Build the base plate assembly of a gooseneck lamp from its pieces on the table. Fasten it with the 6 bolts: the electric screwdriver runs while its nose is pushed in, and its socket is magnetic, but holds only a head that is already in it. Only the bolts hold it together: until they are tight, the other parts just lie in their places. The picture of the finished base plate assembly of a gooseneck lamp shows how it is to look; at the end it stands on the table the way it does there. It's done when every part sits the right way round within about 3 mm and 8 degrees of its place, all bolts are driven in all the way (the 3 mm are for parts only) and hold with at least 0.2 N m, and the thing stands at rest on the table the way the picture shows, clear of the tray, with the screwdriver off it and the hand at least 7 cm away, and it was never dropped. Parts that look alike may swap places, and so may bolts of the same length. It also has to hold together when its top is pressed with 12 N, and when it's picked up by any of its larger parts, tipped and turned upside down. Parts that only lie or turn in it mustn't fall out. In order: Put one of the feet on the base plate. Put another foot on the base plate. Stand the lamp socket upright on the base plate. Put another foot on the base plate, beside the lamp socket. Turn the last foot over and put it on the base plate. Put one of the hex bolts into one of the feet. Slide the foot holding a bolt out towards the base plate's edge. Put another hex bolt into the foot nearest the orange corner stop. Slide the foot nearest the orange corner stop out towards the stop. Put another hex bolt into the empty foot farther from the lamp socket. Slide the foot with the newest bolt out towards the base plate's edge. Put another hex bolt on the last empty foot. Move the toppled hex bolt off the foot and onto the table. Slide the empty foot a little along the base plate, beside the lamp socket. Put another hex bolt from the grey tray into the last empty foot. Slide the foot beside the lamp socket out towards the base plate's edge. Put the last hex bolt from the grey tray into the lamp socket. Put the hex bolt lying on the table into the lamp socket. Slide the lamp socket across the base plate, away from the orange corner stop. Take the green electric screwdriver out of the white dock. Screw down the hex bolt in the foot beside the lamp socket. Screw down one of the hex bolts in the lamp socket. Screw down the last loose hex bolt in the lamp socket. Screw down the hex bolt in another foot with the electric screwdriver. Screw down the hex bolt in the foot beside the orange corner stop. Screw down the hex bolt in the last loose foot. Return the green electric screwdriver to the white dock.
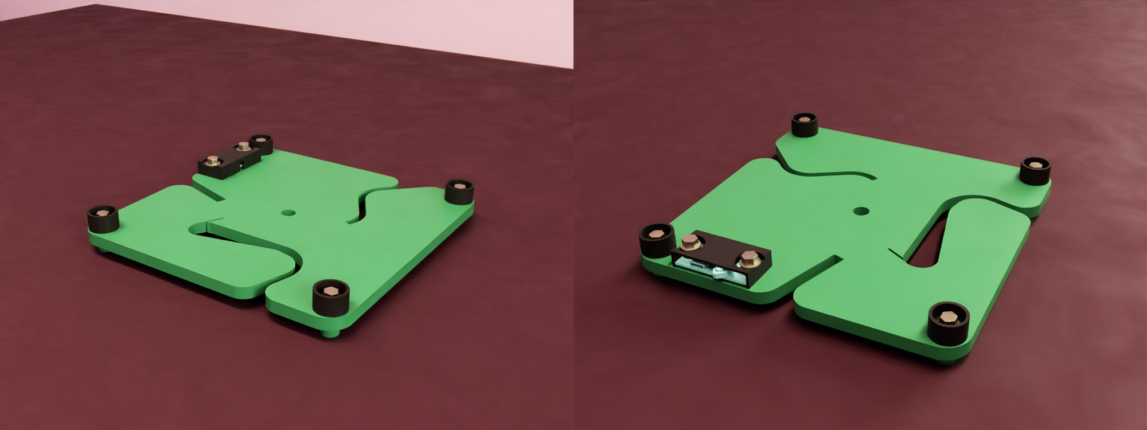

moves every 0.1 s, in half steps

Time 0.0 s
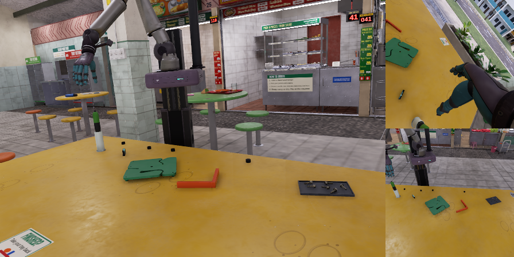C513 R379516600500600500487500401096t515488623i521606624m504606625r487607622l472604602e431405667

R502500501
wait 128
Ri499500500m500493500r500499500
Ri497500500m500467494r500480501l501492504
Ri495500500m501445473r501448487l503463506
Ri495500500m502450457r502438457l507439486
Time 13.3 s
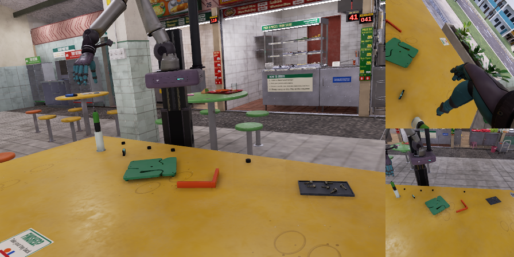C513 R379516600500600500487500401085t515488623i518605624m504570617r488580621l473590608e431405667

Rm502474461r502460447l506448460
Rl504475456
Rm500498493r501499488l500497475
Rm500499495r500500498l501500492
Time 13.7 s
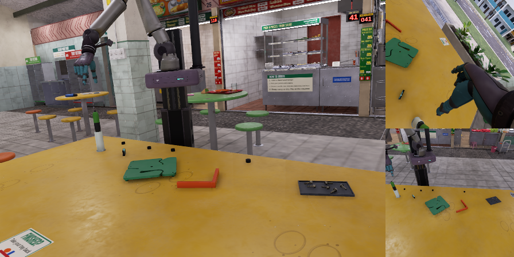C513 R379516600500600500487500401072t515488623i515605624m506544578r490540569l478539565e431405667

Rm500500496r500500498l501500498
Rr500500498l500500498
Rr500500498l500500498
Rr500500498l500500498
Rl500500498
hold
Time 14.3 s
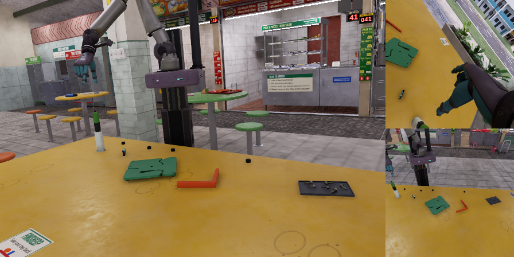C513 R379516600500600500487500401072t515488623i515605624m506544574r490540566l478539560e431405667

hold
R500492500t500509502i500485502
R500478500t500512502i500483502
R503460502500498500500t500513501i500485501
R506444509500494500500t500510500i500489500
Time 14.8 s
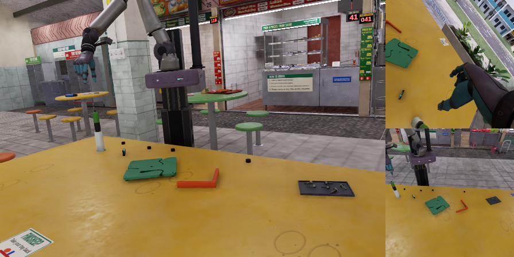C513 R379513600500600500487500401052t515499625i515589626m506544574r490540566l478539560e433405667

R509450518500486500500t500509500i500490500
R510482531500476500500t500510500i500489500
R511524541500468500500t500509500i500490500
R514558551500462500500t500508500i500494500
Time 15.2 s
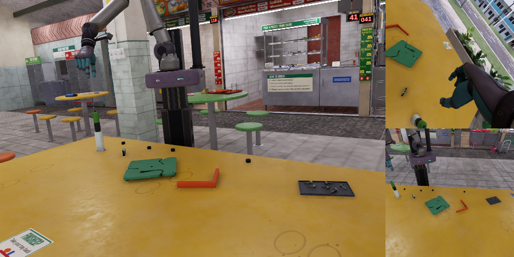C513 R380509604500600500498500400033t515511625i515576626m506544574r490540566l478539560e437404668

R515580556500460500500t500509500i500496500
R518590558500458500500t500499499i500497499
R518594558500458500500t500507499i501489498m500500499r500500499l501500498e422536519
R518594556500456500500t501517496i502481495m500500497r500500497l501500497
